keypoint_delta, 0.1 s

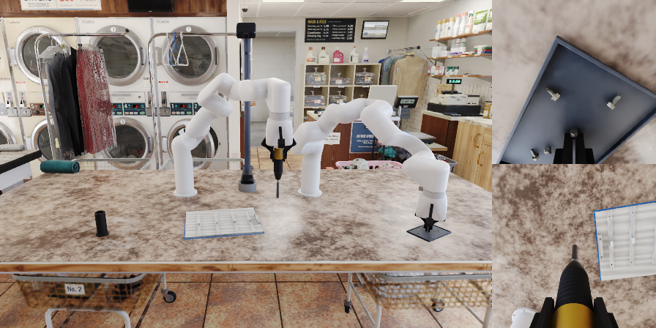R 127 317 1263, 1 99 14, -100 1 0, 36. L 729 596 1213, 12 97 21, -86 0 50, 2. Camera 627, 0 27 96, 100 0 0

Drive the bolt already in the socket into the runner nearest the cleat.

R500499500465500500535499500 L500500500488500507512500493
